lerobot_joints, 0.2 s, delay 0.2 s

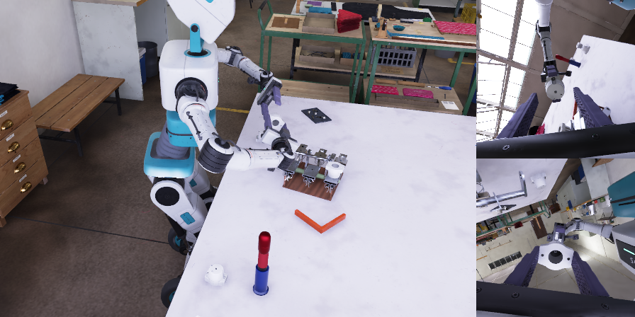R joints 78 77 -104 113 4 54 -90, 366 -124 249, 2 100 0, -88 2 48, 63. L joints 57 54 -75 120 -31 28 -144, 363 -36 255, -2 -100 -9, -48 9 -87, 74. Torso joints 328. Base. Camera 127 -1575 1041, 6 83 -55, 100 -5 2
{"right_j1.pos": 77.7, "right_j2.pos": 77.4, "right_j3.pos": -103.8, "right_j4.pos": 113.1, "right_j5.pos": 4.2, "right_j6.pos": 53.9, "right_j7.pos": -89.5, "right_grip.pos": 49, "left_j1.pos": 57.3, "left_j2.pos": 54.0, "left_j3.pos": -74.7, "left_j4.pos": 120.0, "left_j5.pos": -31.0, "left_j6.pos": 28.1, "left_j7.pos": -143.7, "left_grip.pos": 57, "t1.pos": 328.2, "forward.pos": 0.0, "left.pos": 0.0, "turn_left.pos": 0.0}

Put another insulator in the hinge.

{"right_j1.pos": 90.4, "right_j2.pos": 77.5, "right_j3.pos": -104.1, "right_j4.pos": 114.6, "right_j5.pos": -23.4, "right_j6.pos": 50.3, "right_j7.pos": -59.7, "right_grip.pos": 42, "left_j1.pos": 69.3, "left_j2.pos": 59.2, "left_j3.pos": -82.5, "left_j4.pos": 118.0, "left_j5.pos": -40.6, "left_j6.pos": 39.9, "left_j7.pos": -137.4, "left_grip.pos": 57, "t1.pos": 332.8, "forward.pos": 0.0, "left.pos": 0.0, "turn_left.pos": 0.0}
